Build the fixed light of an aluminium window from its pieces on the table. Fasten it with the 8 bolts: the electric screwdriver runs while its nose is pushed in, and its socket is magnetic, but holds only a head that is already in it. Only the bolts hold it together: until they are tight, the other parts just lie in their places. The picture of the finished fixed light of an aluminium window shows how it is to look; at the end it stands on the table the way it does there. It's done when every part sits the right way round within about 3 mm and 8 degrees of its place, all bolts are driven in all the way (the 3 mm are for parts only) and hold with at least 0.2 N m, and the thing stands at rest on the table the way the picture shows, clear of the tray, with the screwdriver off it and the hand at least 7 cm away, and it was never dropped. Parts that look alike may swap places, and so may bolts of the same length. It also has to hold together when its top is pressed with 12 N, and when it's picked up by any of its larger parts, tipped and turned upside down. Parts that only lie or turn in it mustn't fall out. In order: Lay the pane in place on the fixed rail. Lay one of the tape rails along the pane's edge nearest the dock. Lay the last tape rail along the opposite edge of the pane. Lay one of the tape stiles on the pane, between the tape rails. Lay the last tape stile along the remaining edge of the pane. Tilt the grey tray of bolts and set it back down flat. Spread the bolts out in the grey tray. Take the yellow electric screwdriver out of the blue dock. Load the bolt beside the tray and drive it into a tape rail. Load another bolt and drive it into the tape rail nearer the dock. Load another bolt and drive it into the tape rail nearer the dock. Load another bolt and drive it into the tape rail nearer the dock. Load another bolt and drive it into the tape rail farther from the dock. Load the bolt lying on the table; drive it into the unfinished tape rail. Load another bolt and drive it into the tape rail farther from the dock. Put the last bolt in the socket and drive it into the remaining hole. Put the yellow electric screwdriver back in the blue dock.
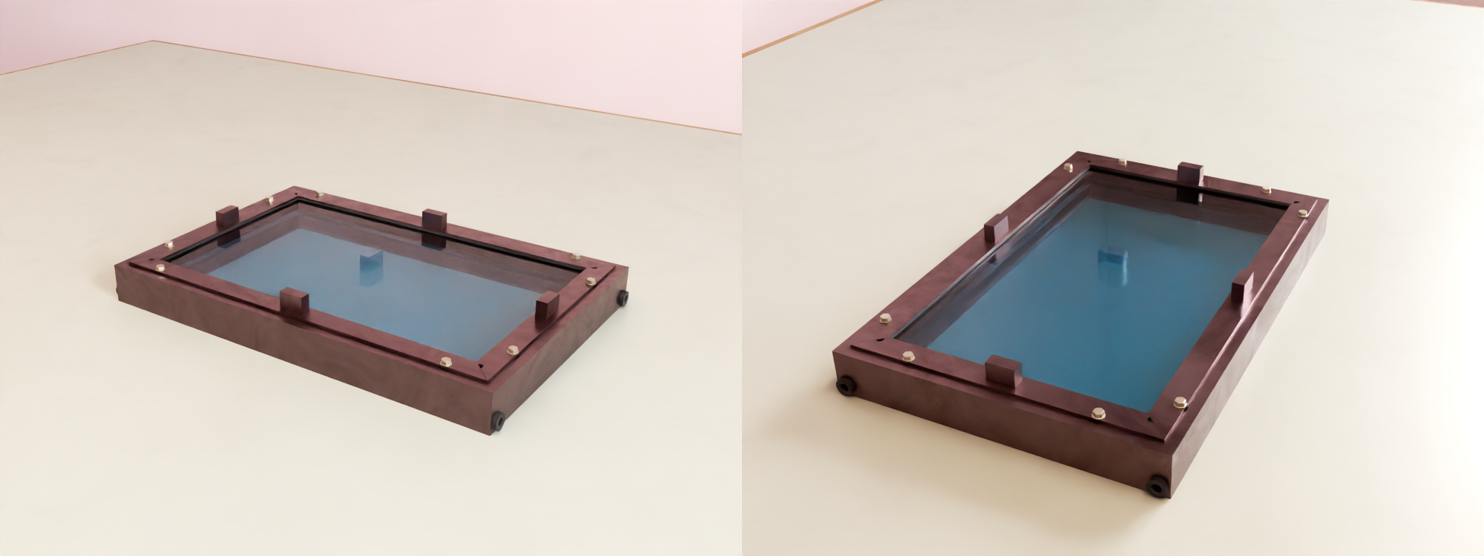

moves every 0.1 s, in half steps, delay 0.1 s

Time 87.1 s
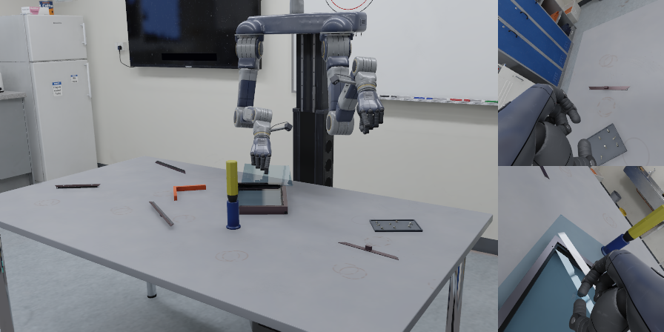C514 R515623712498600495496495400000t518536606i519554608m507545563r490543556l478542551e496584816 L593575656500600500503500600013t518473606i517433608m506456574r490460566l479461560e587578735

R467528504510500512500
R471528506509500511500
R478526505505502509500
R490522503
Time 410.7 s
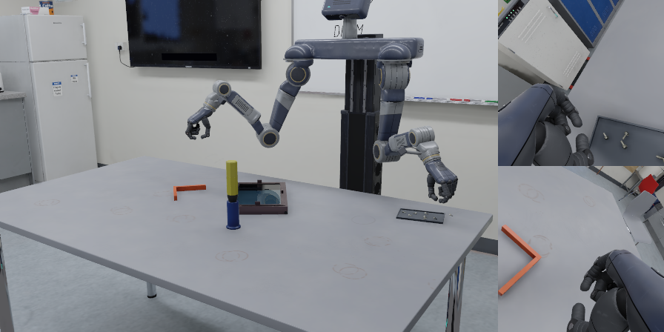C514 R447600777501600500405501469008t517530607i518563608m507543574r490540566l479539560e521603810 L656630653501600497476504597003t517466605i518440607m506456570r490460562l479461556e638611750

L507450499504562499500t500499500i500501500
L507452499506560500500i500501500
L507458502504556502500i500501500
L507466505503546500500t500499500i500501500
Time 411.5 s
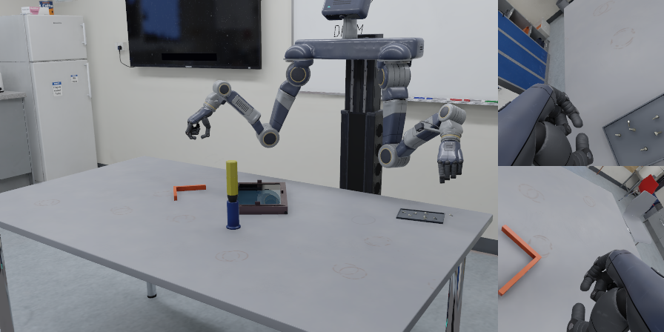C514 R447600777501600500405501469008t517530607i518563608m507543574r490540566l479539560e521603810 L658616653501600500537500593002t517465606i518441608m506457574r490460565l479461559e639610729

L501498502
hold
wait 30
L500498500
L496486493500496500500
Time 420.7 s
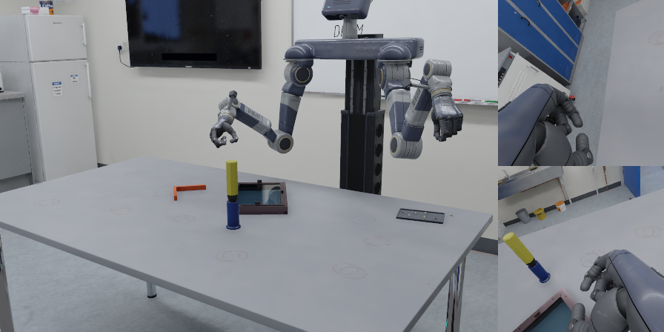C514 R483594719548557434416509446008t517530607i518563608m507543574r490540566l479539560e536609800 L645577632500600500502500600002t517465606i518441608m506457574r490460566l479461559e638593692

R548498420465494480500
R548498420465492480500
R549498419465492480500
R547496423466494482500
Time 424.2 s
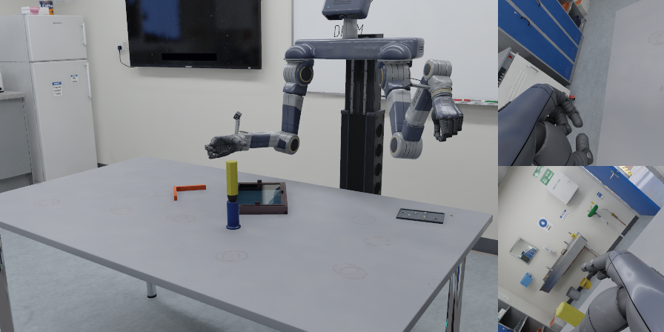C514 R479586683525492403403497475096t515488623i521604625m504607625r488607622l472605602e541609797 L645577632500600500502500600002t517465606i518441608m506457574r490460566l479461559e638592692

R407480560489558499500
R415482572489560499500e497500503
R422484582487560500500
R430486588487556500500
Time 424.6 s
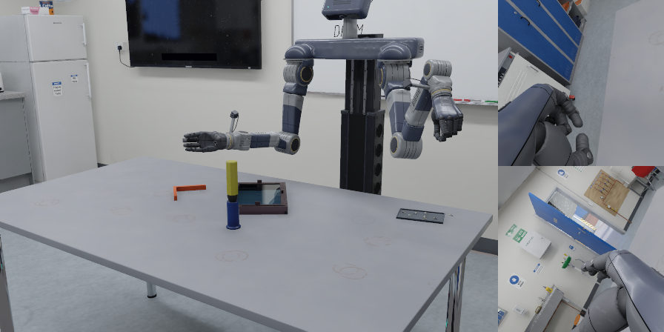C514 R457582695482484403402497518096t515488623i521604625m504607625r488607622l472605602e541610797 L645577632500600500502500600002t517465606i518441608m506457574r490460566l479461559e638592692

R444488589489554499500
R457490589489550499500e497500500
R469492581489546499500
R477494575492540499500
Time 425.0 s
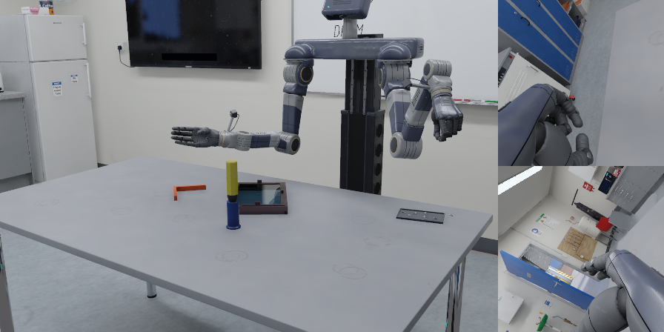C514 R443579715446477419417500556096t515488623i521604625m504607625r488607622l472605602e541610797 L645577632500600500502500600002t517465606i518441608m506457574r490460566l479461559e638592692

R485496563494532500500
R493498551494526500500
R496498535494518500500
R497498521497510500500
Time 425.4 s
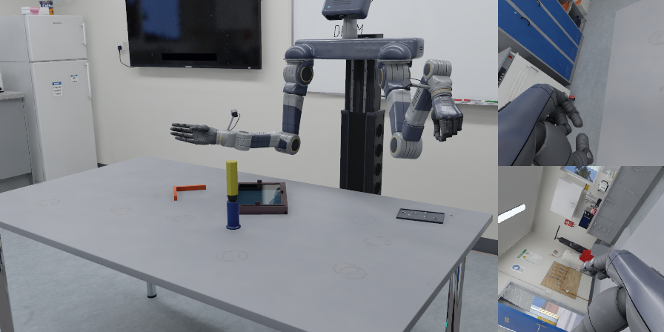C514 R438579730426473439435504576096t515488623i521604625m504607625r488607622l472605602e542610797 L645577632500600500502500600002t517465606i518441608m506457574r490460566l479461559e638592692

hold
hold
R501498502
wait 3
B504501500
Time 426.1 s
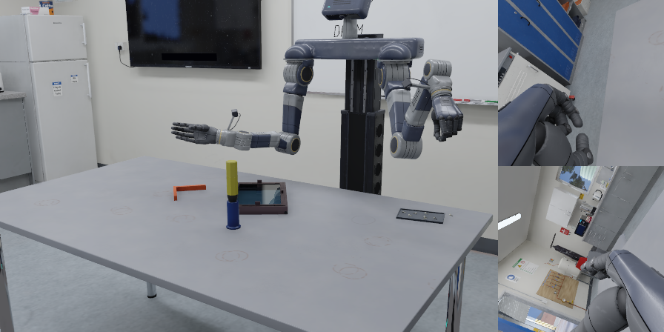C514 R438578732424473441437505578096t515488623i521604625m504607625r488607622l472605602e542610797 L645577632500600500502500600002t517465606i518441608m506457574r490460566l479461559e638592692

B514505501
B527510501
B536513502
B537513502
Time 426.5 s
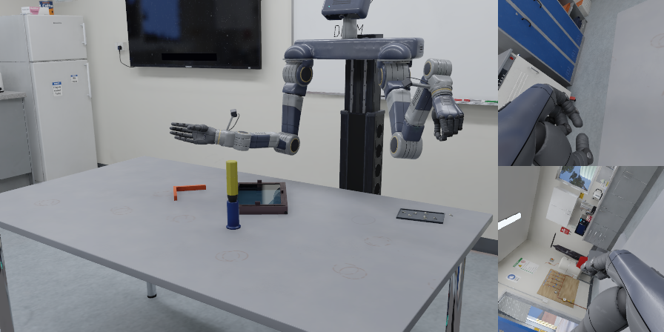C514 R436578725424473441437505578096t515488623i521604625m504607625r488607622l472605602e538610786 L643577625500600499502501600002t517465606i518441608m506457574r490460566l479461559e635593682

B530511502
B516506501
hold
hold
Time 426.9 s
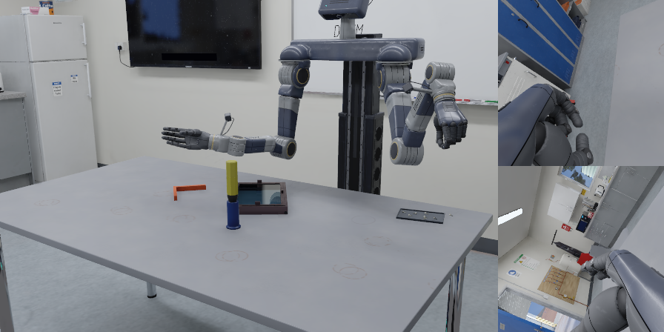C514 R432579710425473440437504577096t515488623i521604625m504607625r488607622l472605602e536610777 L640578611500600501502499600002t517465606i518441608m506457574r490460566l479461559e633592673

hold
hold
hold
hold
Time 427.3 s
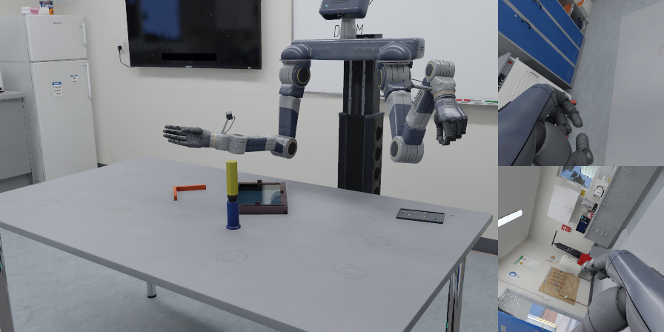C514 R433578713425473440437505577096t515488623i521604625m504607625r488607622l472605602e536610778 L641577614500600500502500600002t517465606i518441608m506457574r490460566l479461559e633592674

hold
hold
hold
hold
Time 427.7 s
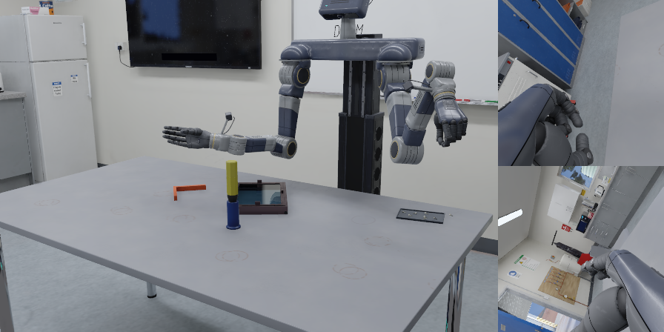C514 R433578712425473440437505577096t515488623i521604625m504607625r488607622l472605602e536610778 L641577613500600500502500600002t517465606i518441608m506457574r490460566l479461559e633592674

hold
R503500500
R513502497503494500500
R526506491504488499500
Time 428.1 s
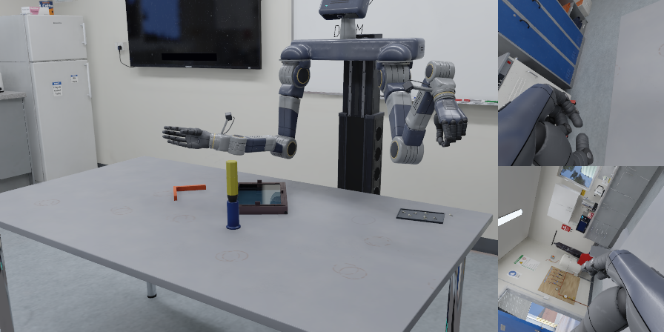C514 R433579712425473440437505577096t515488623i521604625m504607625r488607622l472605602e536610778 L641577613500600500502500600002t517465606i518441608m506457574r490460566l479461559e633592674

R544510481507482499500
R559514471508476501500
R570518465510472499500
R576520463512468498500
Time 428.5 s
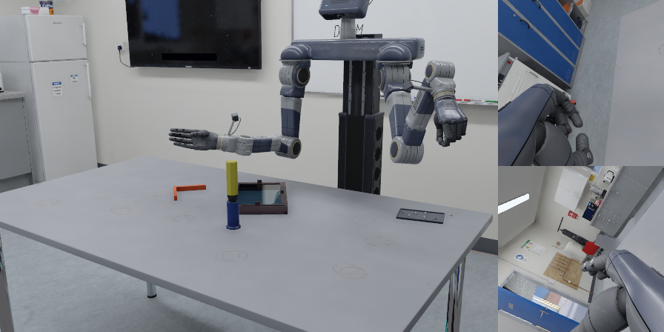C514 R442581707433477430427501569096t515488623i521604625m504607625r488607622l472605602e542611782 L641577613500600500502500600002t517465606i518441608m506457574r490460566l479461559e633592674

R577522461514466498500
R577524461513466500500
R577522461512466498500
R577522461512468498500
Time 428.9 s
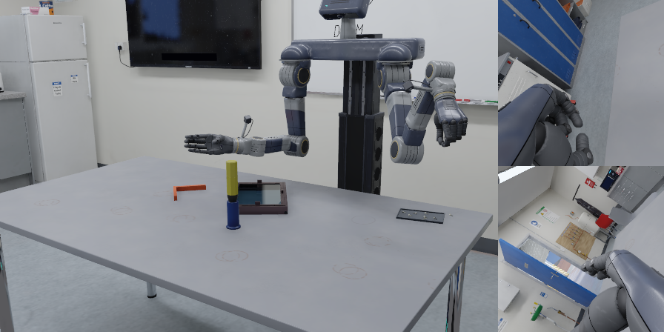C514 R462587697455486412411496546096t515488623i521604625m504607625r488607622l472605602e553611791 L641577613500600500502500600002t517465606i518441608m506457574r490460566l479461559e633592674

R579520460513468500500
R576520460513466500500
R570526459512468498500
R562532456512472498500
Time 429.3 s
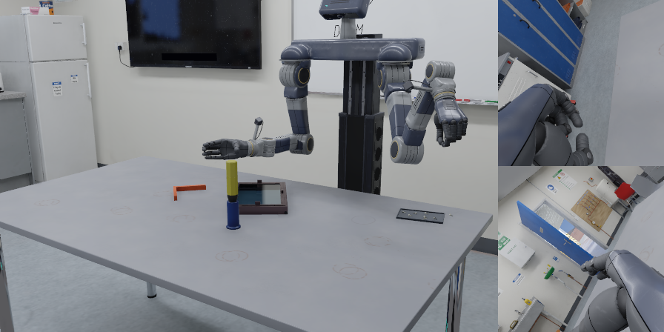C514 R478591688475494403403494525096t515488623i521604625m504607625r488607622l472605602e557610795 L641577613500600500502500600002t517465606i518441608m506457574r490460566l479461559e633592674

R538540452507482499500
R511546451503492500500
R499540462
R497526474
